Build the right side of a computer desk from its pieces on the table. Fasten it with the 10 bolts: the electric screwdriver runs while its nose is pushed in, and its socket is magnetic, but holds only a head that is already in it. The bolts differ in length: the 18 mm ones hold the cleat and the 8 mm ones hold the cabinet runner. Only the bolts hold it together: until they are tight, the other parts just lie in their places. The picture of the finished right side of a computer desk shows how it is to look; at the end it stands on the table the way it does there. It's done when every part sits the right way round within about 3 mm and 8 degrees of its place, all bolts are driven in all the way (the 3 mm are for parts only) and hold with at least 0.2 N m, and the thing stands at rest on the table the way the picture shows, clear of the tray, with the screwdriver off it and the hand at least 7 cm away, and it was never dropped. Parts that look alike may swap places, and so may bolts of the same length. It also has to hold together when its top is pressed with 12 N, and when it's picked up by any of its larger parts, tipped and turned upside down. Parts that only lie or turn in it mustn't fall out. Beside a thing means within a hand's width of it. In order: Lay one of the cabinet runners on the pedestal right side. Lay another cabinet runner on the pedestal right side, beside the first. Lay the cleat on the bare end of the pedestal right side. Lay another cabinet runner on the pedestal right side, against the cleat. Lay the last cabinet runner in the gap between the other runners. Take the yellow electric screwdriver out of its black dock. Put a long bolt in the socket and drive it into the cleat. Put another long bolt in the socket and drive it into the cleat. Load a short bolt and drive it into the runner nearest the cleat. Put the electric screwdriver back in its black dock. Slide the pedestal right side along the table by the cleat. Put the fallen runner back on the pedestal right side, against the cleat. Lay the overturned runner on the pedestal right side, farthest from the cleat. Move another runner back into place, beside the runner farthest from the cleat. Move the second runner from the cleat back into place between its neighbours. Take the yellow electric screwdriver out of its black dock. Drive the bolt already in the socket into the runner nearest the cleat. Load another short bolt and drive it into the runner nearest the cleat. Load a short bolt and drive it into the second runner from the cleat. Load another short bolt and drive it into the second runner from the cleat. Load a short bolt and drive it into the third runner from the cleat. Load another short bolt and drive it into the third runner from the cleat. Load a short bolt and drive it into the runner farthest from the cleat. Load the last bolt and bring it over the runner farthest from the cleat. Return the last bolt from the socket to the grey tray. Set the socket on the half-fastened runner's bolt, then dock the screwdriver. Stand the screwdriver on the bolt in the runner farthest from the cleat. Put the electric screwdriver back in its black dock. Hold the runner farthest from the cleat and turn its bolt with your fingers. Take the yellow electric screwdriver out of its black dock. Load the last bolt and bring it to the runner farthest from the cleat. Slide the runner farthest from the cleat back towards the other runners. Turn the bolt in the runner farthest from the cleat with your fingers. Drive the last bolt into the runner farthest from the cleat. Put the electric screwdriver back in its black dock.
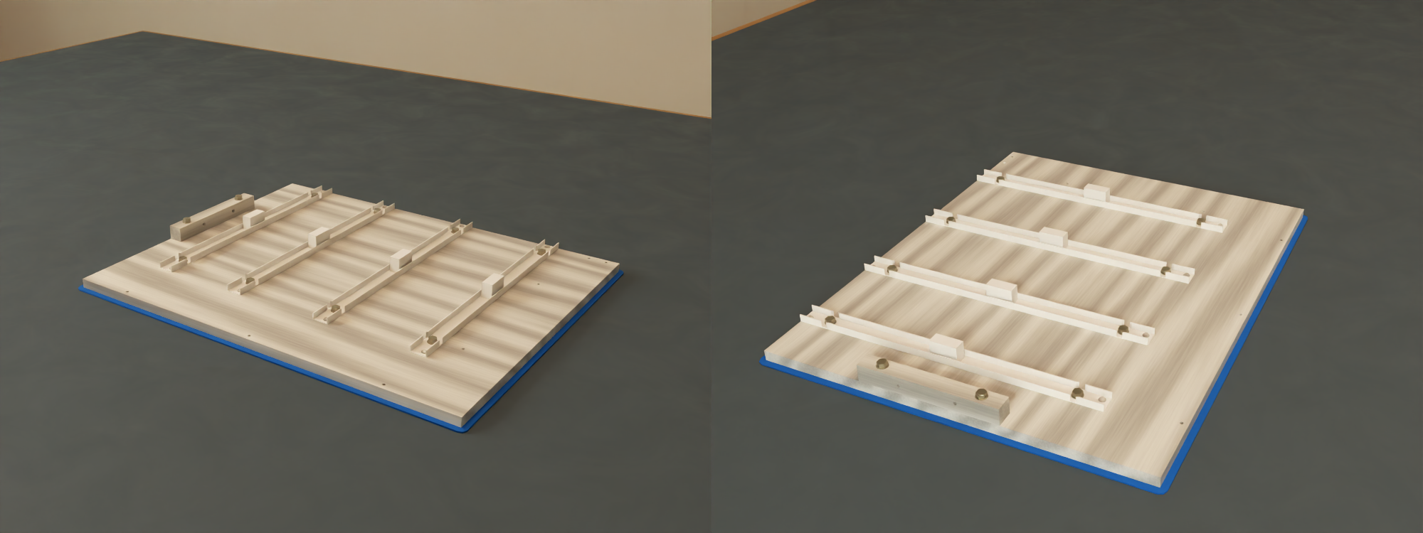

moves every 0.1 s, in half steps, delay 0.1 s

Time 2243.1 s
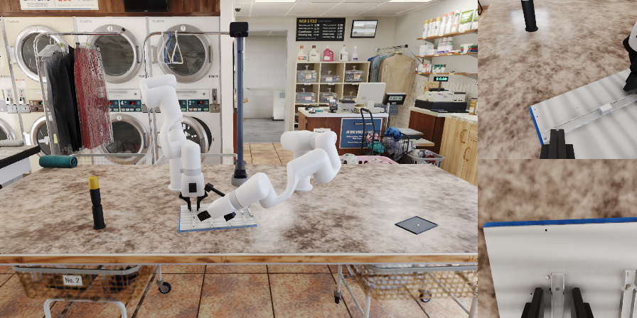C516 R449650585500600500599500512026e408517647 L462642545418552523528501596000e594584590

R500502500
hold
hold
R502500500500500500474
hold
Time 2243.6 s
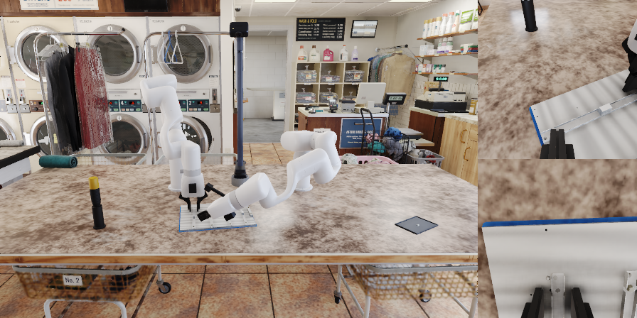C516 R449651585500600500599500512026e409517647 L462642545418552523528501596000e594584590

hold
hold
hold
hold
hold
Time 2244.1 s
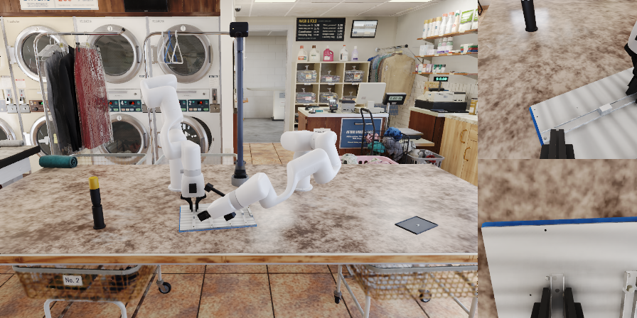C516 R449651585500600500599500512011e409517647 L462642545418552523528501596000e594584590

hold
hold
hold
hold
hold
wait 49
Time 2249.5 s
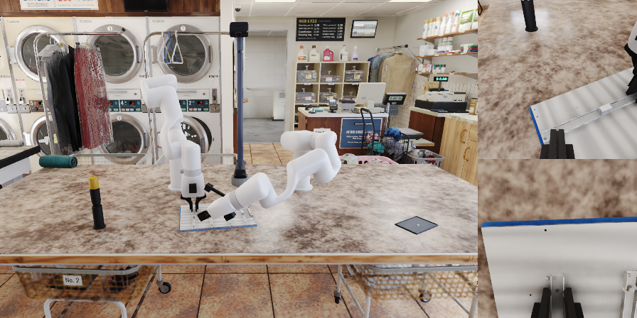C516 R449651585500600500599500512011e409517647 L462642545418552523528501596000e594584590

hold
hold
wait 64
L500500500500500500526
hold
hold
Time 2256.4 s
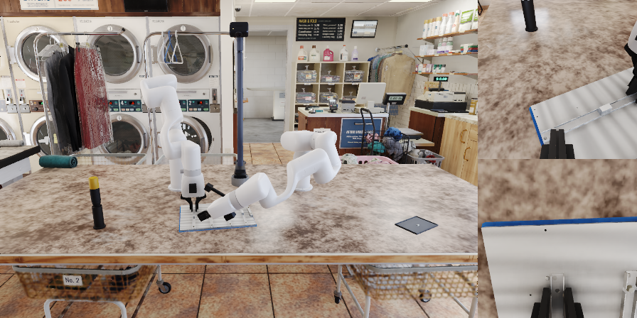C516 R449651585500600500599500512011e409517647 L462642545418552523528501596000e594584590

hold
hold
hold
hold
hold
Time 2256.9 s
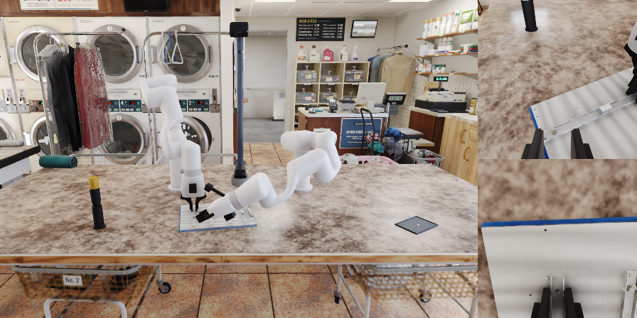C516 R449651585500600500599500512011e409517647 L462642545418552523528501596026e594584590

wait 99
R502500500
R504500501500502500500
hold
R506500501
hold
hold
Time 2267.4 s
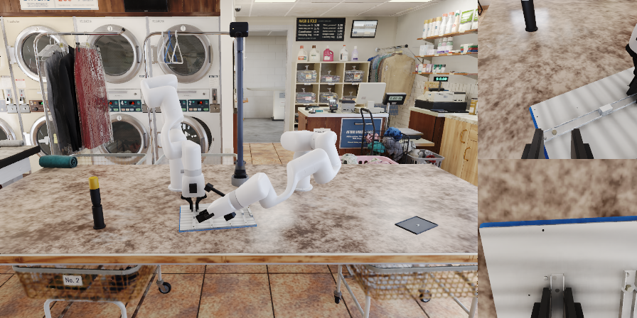C516 R449651585500600500599500511011e410517647 L462642545418552523528501596026e594584590

hold
hold
hold
hold
hold
hold
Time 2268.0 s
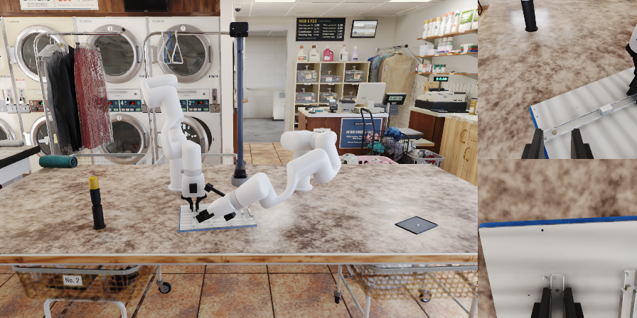C516 R449651585500600500599500511011e410517647 L462642545418552523528501596026e594584590

hold
hold
hold
hold
hold
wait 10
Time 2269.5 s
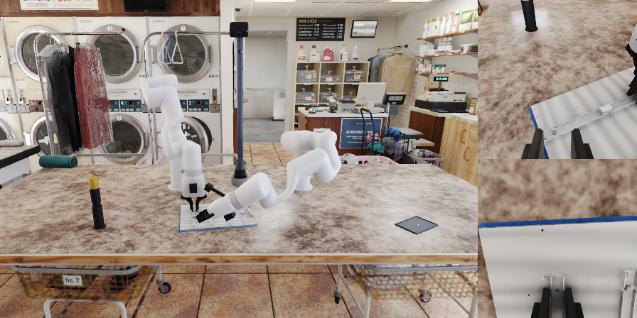C516 R449651585500600500599500511011e410517647 L462642545418552523528501596026e594584590

hold
hold
hold
hold
hold
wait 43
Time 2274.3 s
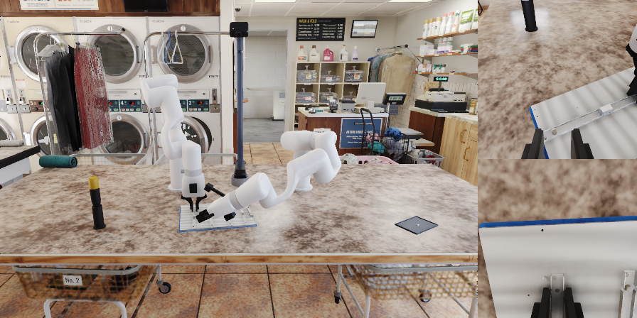C516 R449651585500600500599500511011e410517647 L462642545418552523528501596026e594584590

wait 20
R504500501
R504500501500500500500
R506500501
R506502501500502500500
hold
R506500501500500498500
hold
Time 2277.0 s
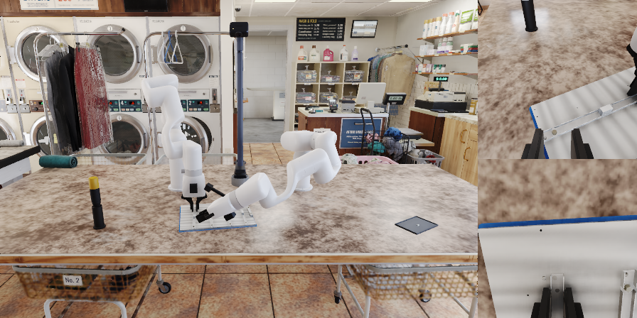C516 R450651585499600500600501510011e411517647 L462642545418552523528501596026e594584590

hold
hold
hold
hold
hold
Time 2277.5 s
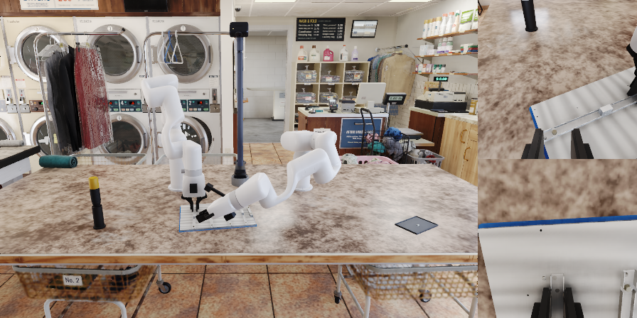C516 R450651585499600500600501510011e411517647 L462642545418552523528501596026e594584590

hold
hold
hold
hold
hold
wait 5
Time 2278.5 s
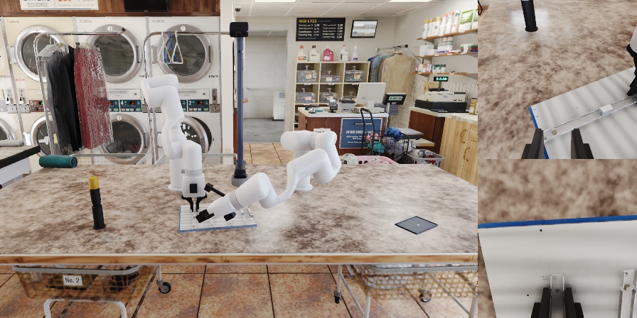C516 R450651585499600500600501510011e411517647 L462642545418552523528501596026e594584590

hold
hold
hold
hold
hold
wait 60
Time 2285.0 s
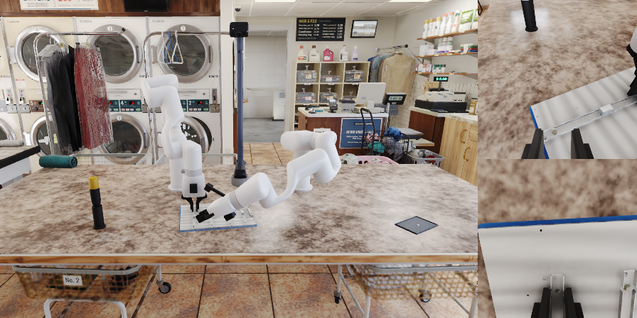C516 R450651585499600500600501510011e411517647 L462642545418552523528501596026e594584590

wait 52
R504500501
R502500500
hold
R500500500500498498500
hold
R498500500500498500500
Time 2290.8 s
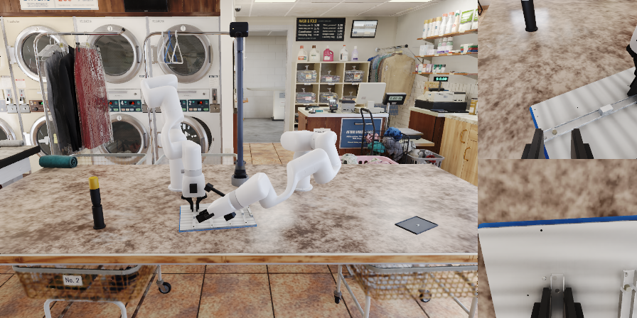C516 R450651585500600500599500510011e410517647 L462642545418552523528501596026e594584590

hold
hold
R496502499500496500500
hold
hold
hold
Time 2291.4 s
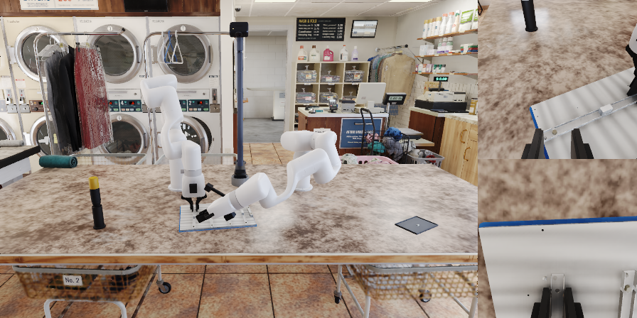C516 R449651585500600500599500511011e409517647 L462642545418552523528501596026e594584590

hold
hold
hold
hold
hold
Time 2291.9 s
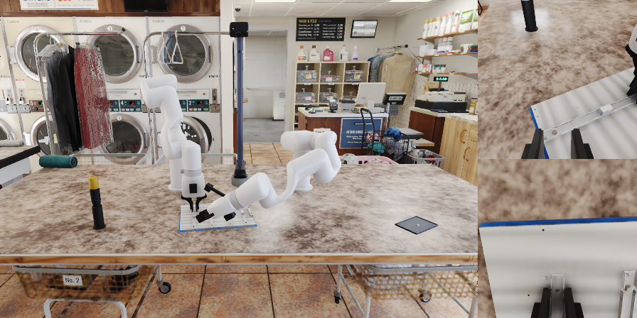C516 R449651585500600501599500511011e409517647 L462642545418552523528501596026e594584590

hold
hold
hold
hold
hold
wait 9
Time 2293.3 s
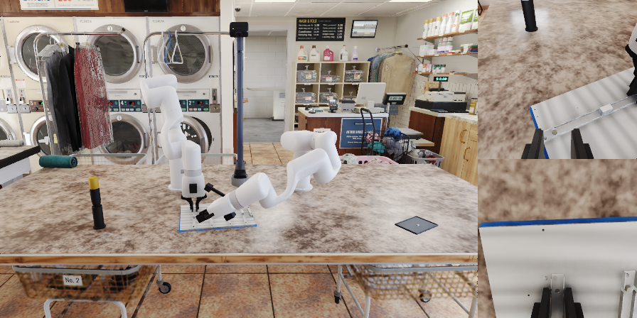C516 R449651585500600501599500511011e409517647 L462642545418552523528501596026e594584590

hold
hold
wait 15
R496500499
hold
R494500499
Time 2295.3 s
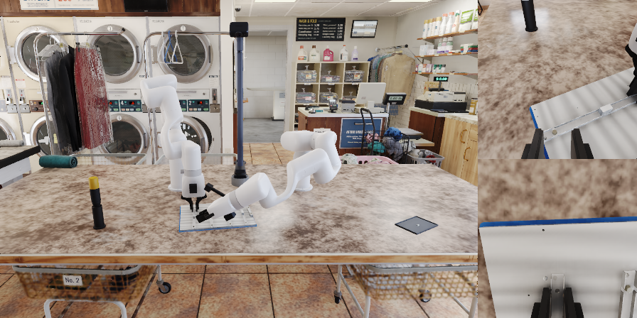C516 R449651585500600501599500512011e409517647 L462642545418552523528501596026e594584590

hold
hold
R496500499
hold
hold
